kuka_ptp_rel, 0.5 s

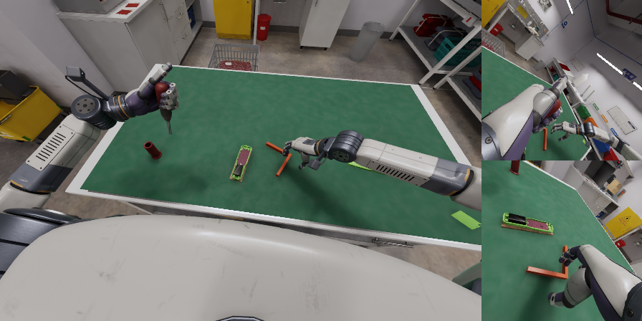R joints 64 58 -91 114 57 -38 21, 477 -154 90, -3 3 -100, 70 72 1, 66, tips 15 7 124, 24 87 125, 6 87 125, -10 40 66, -21 39 60. L joints -6 60 7 116 140 -44 18, 446 223 369, -16 -99 0, -99 16 0, 0, tips 65 -96 79, 21 -37 78, 5 -32 71, -11 -28 63, -28 -41 74. Torso joints 723. Base. Head 9 60. Camera 116 10 657, 49 8 -87, 15 -99 0

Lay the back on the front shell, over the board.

R: PTP_REL {A1 -0.87, A2 9.62, A3 0.98, A4 -2.54, A5 -2.03, A6 2.46, A7 7.46}
R: GRIP(65.5)
L: PTP_REL {A1 0.11, A2 0.19, A3 0.06, A4 0.11, A5 0.05, A6 0.10, A7 0.25}
SET_torso({t1 -1.8})
